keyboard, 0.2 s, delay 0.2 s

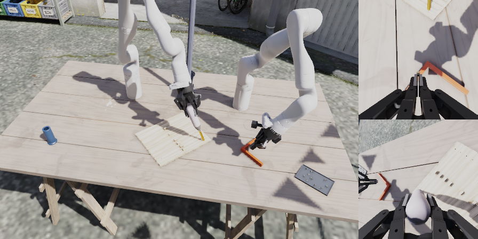R 60 821 940, 27 88 -39, -91 37 21, 35. L 361 935 831, -47 88 7, 25 6 97, 2. Camera 1017, 0 68 73, 100 0 0

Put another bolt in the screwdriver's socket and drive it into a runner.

R> a1 r4 x10 L> a33 f11 w20 i2 q1 j4 x2
